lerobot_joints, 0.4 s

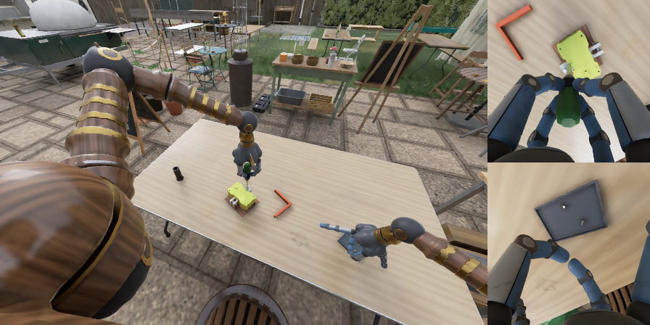R joints 76 74 -117 116 68 -63 -124, 535 -326 819, 7 19 -98, -98 18 -4, 5, tips 0 -12 163, 144 0 159, 0 12 163, -146 0 158. L joints 47 108 -115 115 98 -60 53, 617 222 1011, 0 -2 -100, -99 15 0, 25, tips 0 22 178, 22 0 179, 0 -23 178, -22 0 178. Torso joints 391. Base. Head 23 46. Camera 111 30 1636, 64 27 -72, 38 -92 0
{"right_j1.pos": 76.1, "right_j2.pos": 74.0, "right_j3.pos": -116.9, "right_j4.pos": 116.0, "right_j5.pos": 67.8, "right_j6.pos": -63.2, "right_j7.pos": -123.9, "right_grip.pos": 2, "right_thumb_x.pos": 0.0, "right_thumb_y.pos": -12.3, "right_thumb_z.pos": 163.1, "right_index_x.pos": 144.4, "right_index_y.pos": -0.2, "right_index_z.pos": 158.7, "right_middle_x.pos": -0.2, "right_middle_y.pos": 12.1, "right_middle_z.pos": 163.1, "right_ring_x.pos": -145.6, "right_ring_y.pos": 0.0, "right_ring_z.pos": 158.0, "left_j1.pos": 46.8, "left_j2.pos": 108.4, "left_j3.pos": -114.5, "left_j4.pos": 114.5, "left_j5.pos": 98.3, "left_j6.pos": -59.6, "left_j7.pos": 52.8, "left_grip.pos": 13, "left_thumb_x.pos": 0.0, "left_thumb_y.pos": 22.2, "left_thumb_z.pos": 177.7, "left_index_x.pos": 21.9, "left_index_y.pos": 0.3, "left_index_z.pos": 178.7, "left_middle_x.pos": -0.1, "left_middle_y.pos": -22.6, "left_middle_z.pos": 178.1, "left_ring_x.pos": -22.3, "left_ring_y.pos": 0.2, "left_ring_z.pos": 178.2, "t1.pos": 390.6, "forward.pos": 0.0, "left.pos": 0.0, "turn_left.pos": 0.0, "pan.pos": 22.6, "tilt.pos": 45.8}

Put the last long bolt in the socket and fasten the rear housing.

{"right_j1.pos": 69.2, "right_j2.pos": 79.7, "right_j3.pos": -121.3, "right_j4.pos": 114.5, "right_j5.pos": 66.0, "right_j6.pos": -66.4, "right_j7.pos": -139.7, "right_grip.pos": 3, "right_thumb_x.pos": 0.0, "right_thumb_y.pos": -12.8, "right_thumb_z.pos": 163.1, "right_index_x.pos": 145.9, "right_index_y.pos": -0.2, "right_index_z.pos": 157.6, "right_middle_x.pos": -0.2, "right_middle_y.pos": 13.1, "right_middle_z.pos": 163.4, "right_ring_x.pos": -145.6, "right_ring_y.pos": 0.0, "right_ring_z.pos": 158.1, "left_j1.pos": 46.9, "left_j2.pos": 108.5, "left_j3.pos": -114.4, "left_j4.pos": 114.7, "left_j5.pos": 98.4, "left_j6.pos": -59.7, "left_j7.pos": 52.8, "left_grip.pos": 5, "left_thumb_x.pos": 2.0, "left_thumb_y.pos": -3.7, "left_thumb_z.pos": 161.8, "left_index_x.pos": -18.0, "left_index_y.pos": 0.4, "left_index_z.pos": 149.7, "left_middle_x.pos": 0.7, "left_middle_y.pos": 14.5, "left_middle_z.pos": 153.0, "left_ring_x.pos": 16.6, "left_ring_y.pos": 0.2, "left_ring_z.pos": 150.2, "t1.pos": 390.7, "forward.pos": 0.0, "left.pos": 0.0, "turn_left.pos": 0.0, "pan.pos": 22.5, "tilt.pos": 45.8}
